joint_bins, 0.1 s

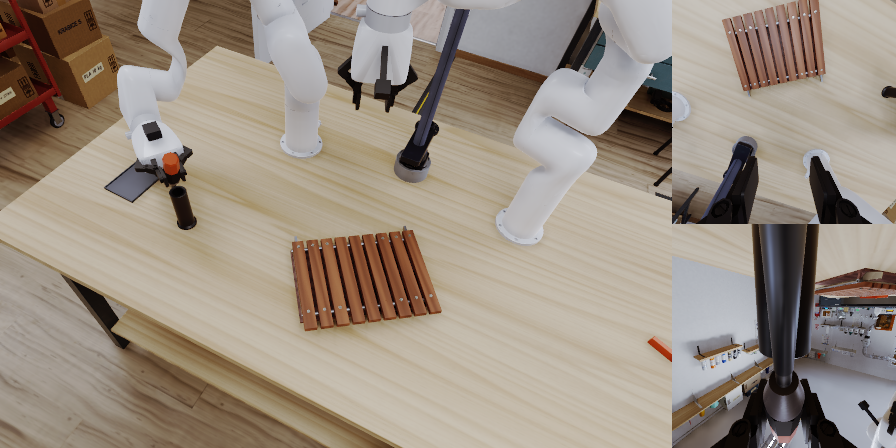R joints -54 25 1 129 72 98 25, 458 -450 167, 54 84 -1, -84 54 0, 30. L joints 22 -6 38 96 4 88 -96, 261 -72 386, -1 -1 -100, 40 -92 0, 52. Camera 958 134 887, -59 -21 -78, -42 90 8

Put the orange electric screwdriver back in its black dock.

128 130 128 127 128 128 127 0 128 128 128 128 128 128 128 148
